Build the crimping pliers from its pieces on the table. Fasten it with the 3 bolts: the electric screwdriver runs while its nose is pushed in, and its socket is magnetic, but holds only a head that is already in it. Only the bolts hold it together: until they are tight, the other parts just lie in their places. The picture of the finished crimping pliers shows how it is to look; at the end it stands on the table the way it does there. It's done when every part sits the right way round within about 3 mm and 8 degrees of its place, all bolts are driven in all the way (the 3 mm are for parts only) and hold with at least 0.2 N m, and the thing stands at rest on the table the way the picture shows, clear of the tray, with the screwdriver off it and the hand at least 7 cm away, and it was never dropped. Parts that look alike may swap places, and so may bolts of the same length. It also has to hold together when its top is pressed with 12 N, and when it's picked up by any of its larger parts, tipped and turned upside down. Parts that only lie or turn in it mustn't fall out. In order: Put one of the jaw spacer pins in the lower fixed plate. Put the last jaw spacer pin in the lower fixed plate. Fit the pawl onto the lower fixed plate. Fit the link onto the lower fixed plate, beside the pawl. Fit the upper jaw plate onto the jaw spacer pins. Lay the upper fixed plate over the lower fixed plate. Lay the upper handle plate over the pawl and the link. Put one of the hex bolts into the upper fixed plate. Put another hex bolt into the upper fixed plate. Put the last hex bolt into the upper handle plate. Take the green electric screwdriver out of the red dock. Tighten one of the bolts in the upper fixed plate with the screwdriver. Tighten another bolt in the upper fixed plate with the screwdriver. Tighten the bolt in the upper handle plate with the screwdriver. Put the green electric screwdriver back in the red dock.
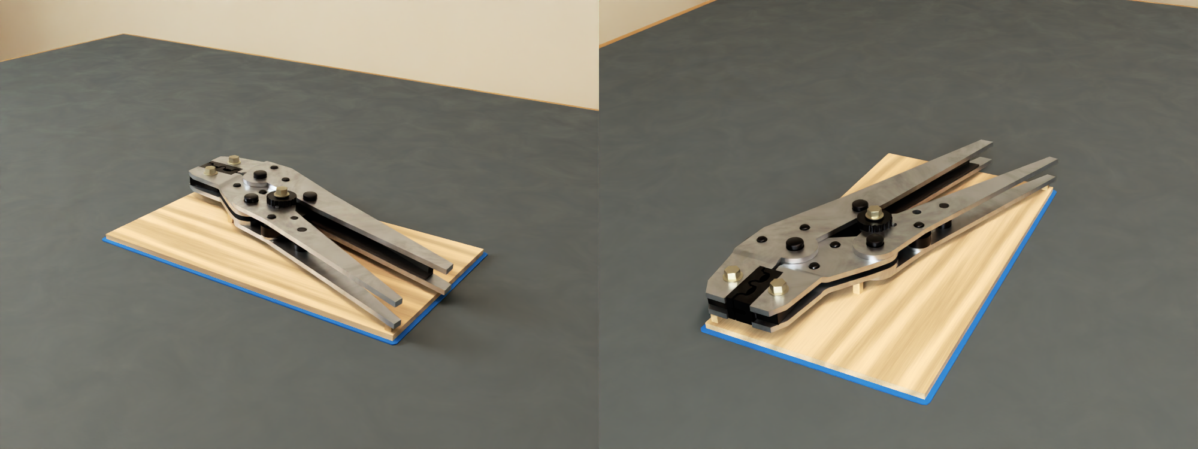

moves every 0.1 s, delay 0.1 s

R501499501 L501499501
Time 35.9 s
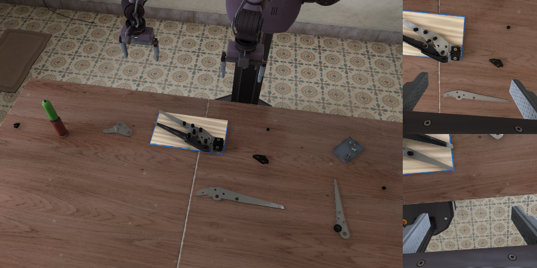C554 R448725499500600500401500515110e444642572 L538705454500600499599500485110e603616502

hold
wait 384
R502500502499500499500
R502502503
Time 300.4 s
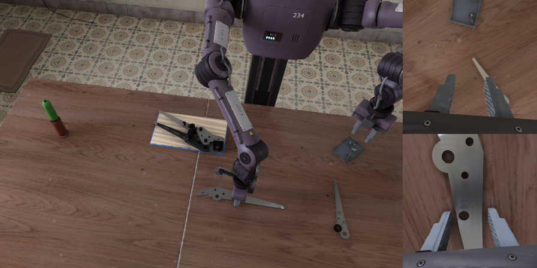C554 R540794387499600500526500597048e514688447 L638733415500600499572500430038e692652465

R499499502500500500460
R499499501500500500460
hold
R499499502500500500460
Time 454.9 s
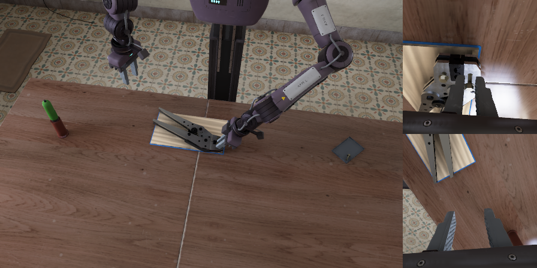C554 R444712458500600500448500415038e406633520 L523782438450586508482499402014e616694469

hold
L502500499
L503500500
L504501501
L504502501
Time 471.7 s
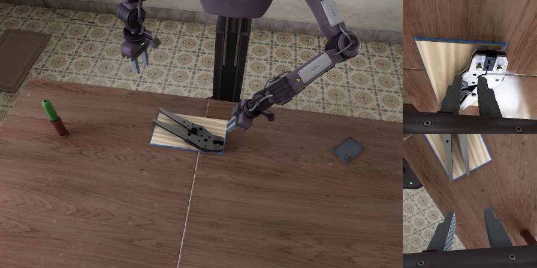C554 R456711477500600500448500414038e419633541 L536770457450586508482499402020e633697494

B473511500
B489505500
hold
hold
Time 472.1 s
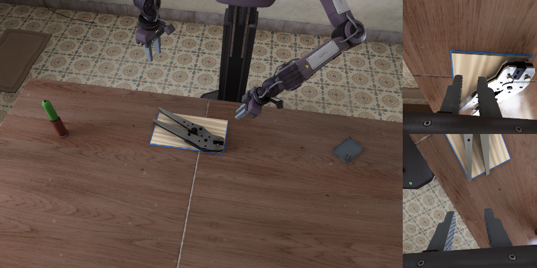C554 R462711486500600500448500415038e423633546 L542770466450586508482499402020e636697500

hold
hold
hold
hold
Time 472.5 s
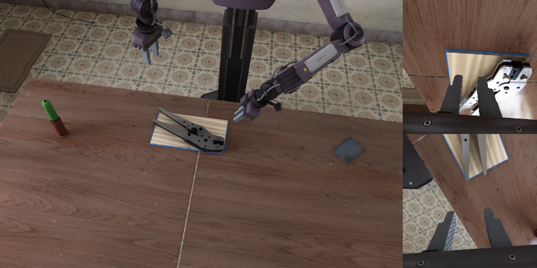C554 R461712485500600500448500415038e423633547 L541770464450586508482499402020e636697500

hold
hold
L500500500
hold
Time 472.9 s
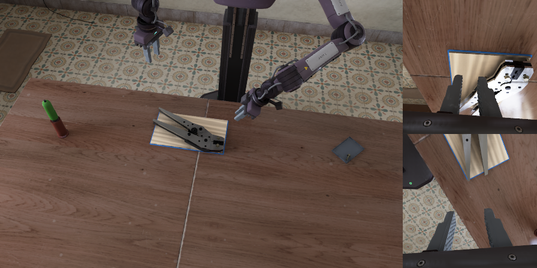C554 R461712485500600500448500415038e423633547 L541770464450586508482499402020e636697500

hold
hold
hold
hold
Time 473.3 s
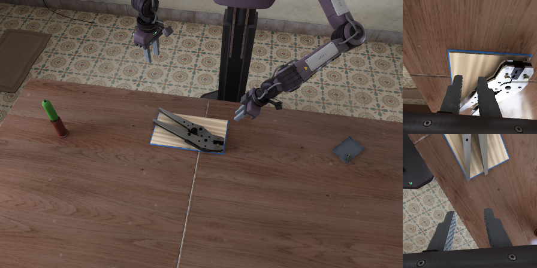C554 R461712485500600500448500415038e423633547 L541770465450586508482499402020e636697500

hold
hold
L505498500498502500500
L511497498495504500500
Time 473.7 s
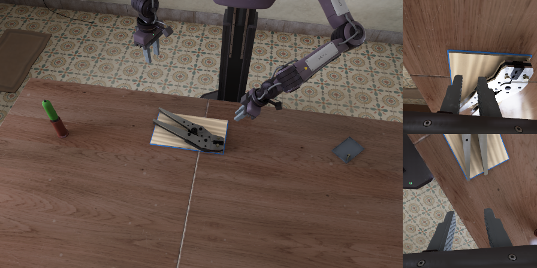C554 R461712485500600500448500415038e423633547 L541770465450586508482499402020e637697500

L523496495491508500500
L534494492487513499500
L544492488483517498500
L550492486481520497500
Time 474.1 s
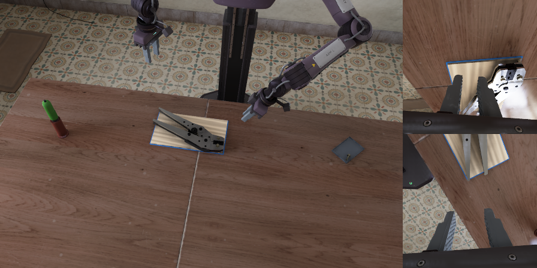C554 R461712485500600500448500415038e423633547 L553768461452588501466483407020e647691504

L553491486480521496500
L553491486479521495500
L552494486480521495500
L552497486480521494500
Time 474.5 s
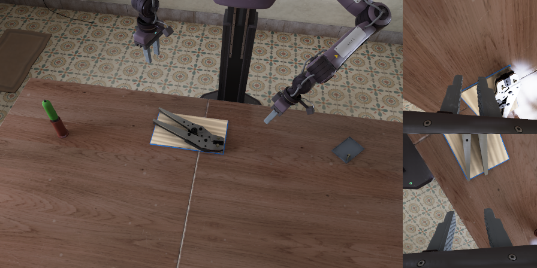C554 R461712485500600500448500415038e423633547 L579765453457589487435459436020e660681513

L550499486480521492500
L547499487481522491500
L549499488481522491500
L551499488481521491500
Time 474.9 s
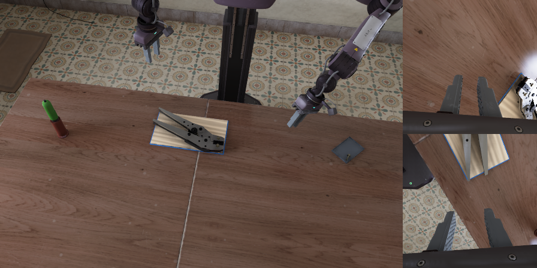C554 R461712485500600500448500415038e423633547 L598764448461589476416455470020e668673522

L552500488481521489500
L551501487481521488500
L547504486482520488500
L545509487483519487500
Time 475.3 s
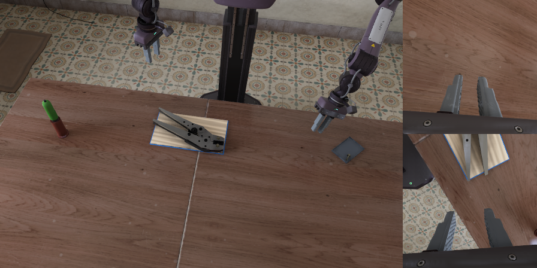C554 R461711485500600500448500415038e423633547 L621765441466586462406467511020e672668529

L545512487484519486500
L547513486484519486500
L543517488485517487500
L538519490487514488500
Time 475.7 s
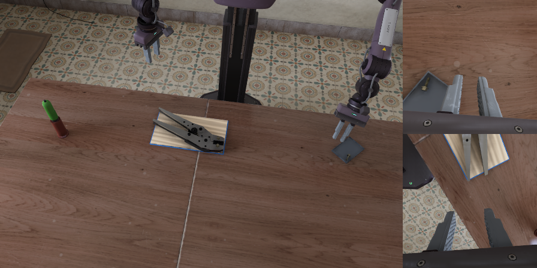C554 R461712485500600500448500415038e423633547 L642771435470582451410493543020e672669530

L528519494491510491500
L517518495494507494500
L509515498497503496500
L502509500e496505493
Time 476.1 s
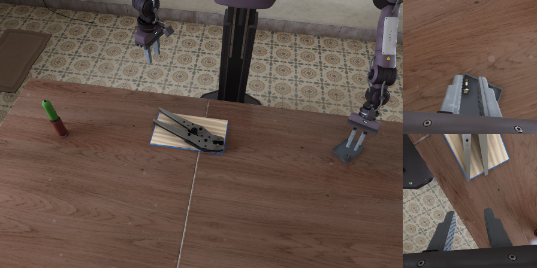C554 R461711485500600500448500415038e423633547 L653780431472579445417510555020e670674527

L499504501499500500500
hold
hold
hold
